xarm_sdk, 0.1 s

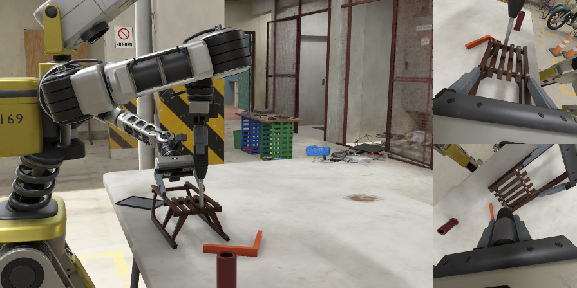R 360 -24 247, 1 0 -100, 34 94 0, 37. L 347 104 107, 3 -85 -52, -100 -3 0, 103. Base. Camera 22 -1134 447, 32 93 -16, 95 -32 0
right.set_servo_cartesian([360.4, -24.4, 247.2, 180.0, 0.4, 159.9])
right.set_gripper_position(287)
left.set_servo_cartesian([346.8, 104.2, 106.8, -179.8, -58.6, -88.3])
left.set_gripper_position(795)
base.move(0.0, 0.0, 0.0)

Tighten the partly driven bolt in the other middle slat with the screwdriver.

right.set_servo_cartesian([360.9, -24.2, 243.6, 179.8, 0.3, 159.9])
right.set_gripper_position(210)
left.set_servo_cartesian([346.6, 105.1, 102.1, -179.9, -58.0, -88.3])
